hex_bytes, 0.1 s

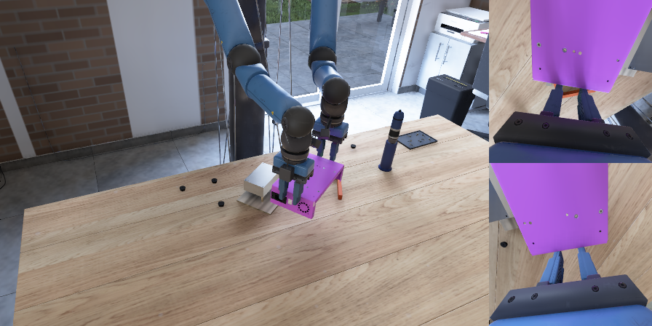R 125 641 779, -2 100 -2, 83 0 -55, 30. L 262 648 987, 2 100 3, -84 0 55, 31. Base. Camera 1547, 0 56 83, 100 0 0

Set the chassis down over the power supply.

800800800800800800AF0800800800800800800ADA800800800
